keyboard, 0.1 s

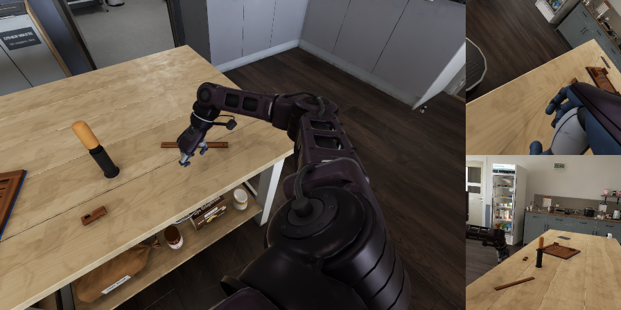R -113 528 424, -1 100 6, -69 4 -73, 26, tips 13 13 91, 13 65 92, 5 37 62, -9 34 55, -18 32 50. Base. Head -51 50. Camera 1369, 0 77 64, 100 0 0

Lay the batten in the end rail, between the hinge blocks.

B -5 -15 1.3
